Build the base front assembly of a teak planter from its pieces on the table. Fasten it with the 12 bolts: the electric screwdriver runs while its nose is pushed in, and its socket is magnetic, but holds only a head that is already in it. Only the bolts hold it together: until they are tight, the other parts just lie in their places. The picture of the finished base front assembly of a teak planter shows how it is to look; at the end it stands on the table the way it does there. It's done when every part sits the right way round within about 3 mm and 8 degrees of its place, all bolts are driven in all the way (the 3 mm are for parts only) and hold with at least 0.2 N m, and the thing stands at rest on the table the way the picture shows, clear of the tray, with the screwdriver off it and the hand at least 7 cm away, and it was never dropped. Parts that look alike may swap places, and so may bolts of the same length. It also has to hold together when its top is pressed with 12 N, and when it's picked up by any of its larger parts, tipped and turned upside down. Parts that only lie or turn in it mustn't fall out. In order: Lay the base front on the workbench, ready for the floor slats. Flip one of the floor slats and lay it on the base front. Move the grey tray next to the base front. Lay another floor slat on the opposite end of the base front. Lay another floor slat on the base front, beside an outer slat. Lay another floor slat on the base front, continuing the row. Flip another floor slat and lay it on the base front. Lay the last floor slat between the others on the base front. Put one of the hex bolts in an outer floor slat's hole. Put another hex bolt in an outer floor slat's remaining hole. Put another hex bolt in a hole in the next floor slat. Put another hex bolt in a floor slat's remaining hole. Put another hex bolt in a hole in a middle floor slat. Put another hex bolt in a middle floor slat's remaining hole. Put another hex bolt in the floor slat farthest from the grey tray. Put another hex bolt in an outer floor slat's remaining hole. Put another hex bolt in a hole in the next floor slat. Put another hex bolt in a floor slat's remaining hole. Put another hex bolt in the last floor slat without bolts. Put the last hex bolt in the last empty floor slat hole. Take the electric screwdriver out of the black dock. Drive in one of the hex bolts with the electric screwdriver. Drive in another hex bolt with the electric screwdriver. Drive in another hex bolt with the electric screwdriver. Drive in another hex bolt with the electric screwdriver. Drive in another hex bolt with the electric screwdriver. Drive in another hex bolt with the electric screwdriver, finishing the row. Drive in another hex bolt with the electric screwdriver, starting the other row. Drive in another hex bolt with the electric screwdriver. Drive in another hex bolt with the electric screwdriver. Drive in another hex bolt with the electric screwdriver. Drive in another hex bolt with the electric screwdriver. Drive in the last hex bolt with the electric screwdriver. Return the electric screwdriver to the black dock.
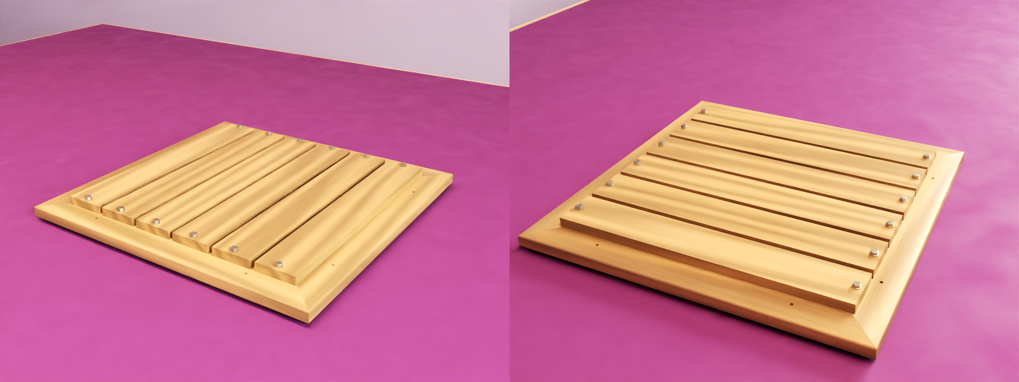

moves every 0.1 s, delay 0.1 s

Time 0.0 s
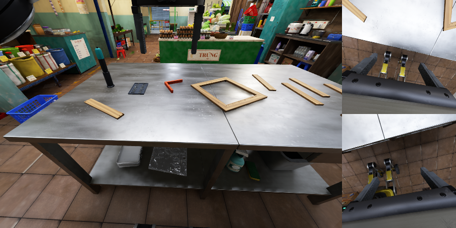C539 R578516282500600501600500496110e618489228 L499516327500600500600500496110e443493295 E502539

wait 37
E512497
E537492
E571484
E602478
E620474
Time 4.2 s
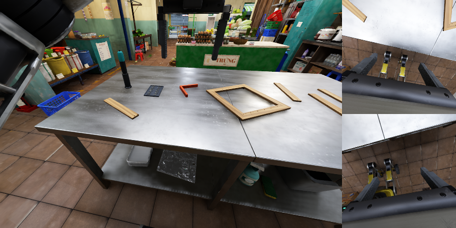C536 R589517262500600500596500473110e615490200 L523517324500600500596500473110e461495306 E516536

E620474
E602477
E569484
hold
hold
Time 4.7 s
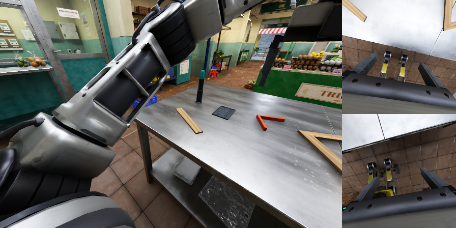C530 R595520215500600500572500431110e589493149 L566520301500600500572500431110e503497315 E544530

hold
hold
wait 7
E490500
E465500
E431500
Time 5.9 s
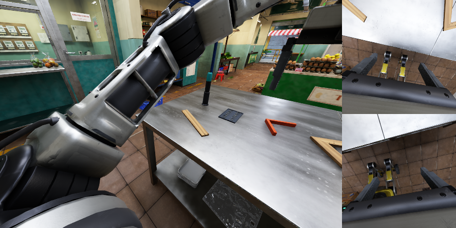C530 R595520215500600500571500430110e588493148 L567520301500600500571500430110e504497315 E545530

E399500
E379500
E375500
E389500
E419500
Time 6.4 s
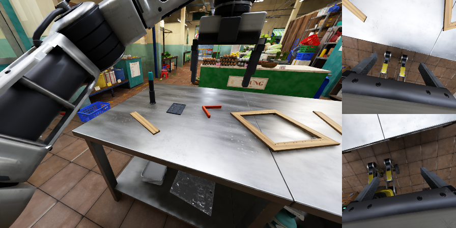C530 R587520266500600501598500479110e616493206 L517520324500600500598500479110e456497303 E513530

hold
hold
hold
hold
hold
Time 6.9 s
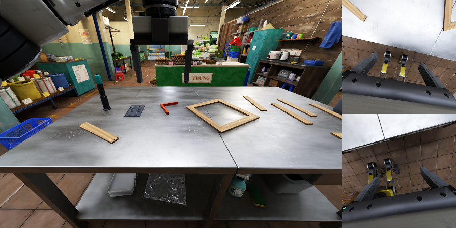C530 R576520284500600501600500500110e617493231 L495520325500600500600500500110e440497291 E500530

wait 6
E488500
E462500
E428500
E396500
E377500
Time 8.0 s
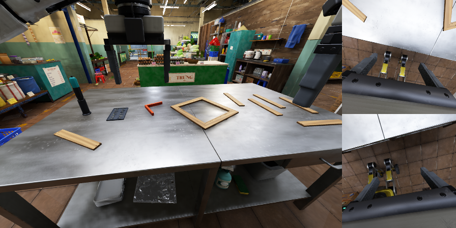C530 R564520296500600501598500518110e615493252 L477520323500600500598500518110e430497279 E490530

E375500
E391500
E423500
hold
hold
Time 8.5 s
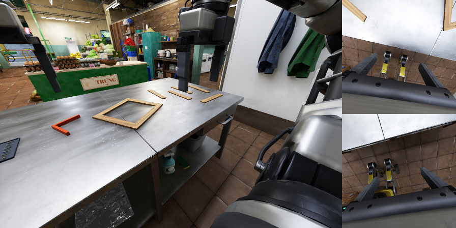C530 R515520319500600500572500569110e581493310 L428520293500600500572500569110e412497231 E456530

hold
hold
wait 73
R500497500 L500497500
R500490500e500490500 L500490500e500490500
R500481500e500480500 L500481500e499480500
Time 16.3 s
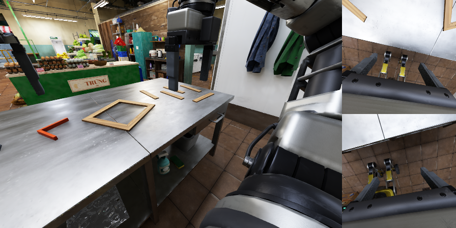C530 R513519319500600500571500571110e579491312 L426519292500600500570500571110e412496229 E455530

R500475500e501474501 L500475500e499474500
R500474500e501473501 L500474500e499473500
R500474500e501473501 L500474500e499473500
R500478500e501476501 L500478500e498477500
R500486500 L500486500e497484500
